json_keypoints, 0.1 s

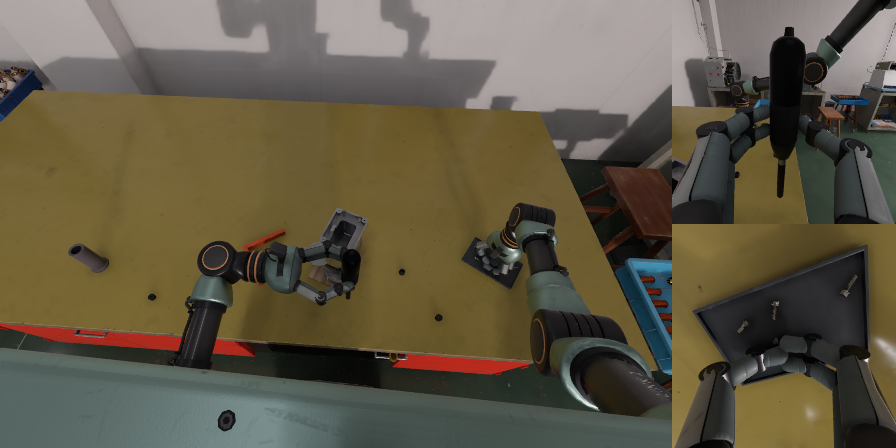R 533 -393 3, 0 1 -100, -75 -66 -1, 0, tips 0 -5 129, 12 4 130, -12 4 129. L 341 7 289, 0 -100 2, -100 0 -1, 26, tips 0 22 145, 12 -21 146, -12 -21 146. Base. Camera 123 6 799, 54 5 -84, 10 -100 0
{"right": {"points": [532.4, -393.8, 122.6, 540.1, -386.5, 2.6, 525.1, -399.7, 2.5], "thumb": [0.0, -4.8, 128.6], "index": [11.5, 4.5, 129.9], "middle": [-11.5, 4.2, 129.5]}, "left": {"points": [341.3, 127.4, 287.0, 318.2, 7.4, 289.1, 364.4, 7.4, 289.3], "thumb": [0.0, 22.1, 145.3], "index": [11.5, -21.2, 146.1], "middle": [-11.5, -21.1, 146.4]}, "base": [0.0, 0.0, 0.000]}

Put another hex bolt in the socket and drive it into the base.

{"right": {"points": [532.3, -393.9, 122.6, 540.0, -386.6, 2.6, 525.0, -399.8, 2.5], "thumb": [0.0, -2.6, 127.1], "index": [11.5, 2.5, 128.9], "middle": [-11.5, 3.0, 128.8]}, "left": {"points": [341.1, 127.3, 287.5, 325.3, 7.4, 289.6, 356.8, 7.4, 289.8], "thumb": [0.0, -2.4, 134.3], "index": [11.5, -2.8, 139.8], "middle": [-11.5, -2.8, 140.1]}, "base": [0.0, 0.1, 0.000]}
